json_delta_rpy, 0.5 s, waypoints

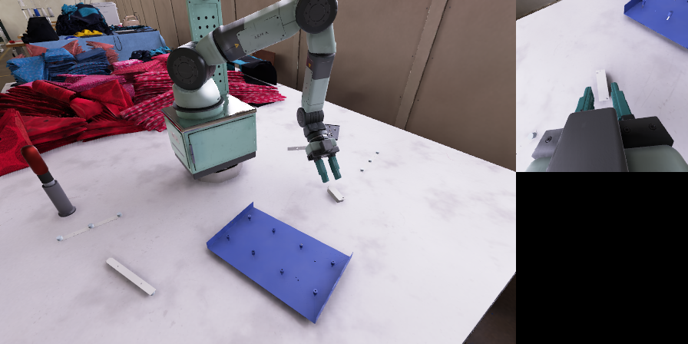R 345 247 55, 74 -20 -65, -26 -96 -1, 34. Camera 772 -308 553, -69 44 -58, 56 83 -3

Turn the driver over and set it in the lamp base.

{"arm": {"position": {"x": 0.4, "y": 1.8, "z": -29.3}, "rotation": {"roll": -0.3, "pitch": -0.4, "yaw": 0.0}}}
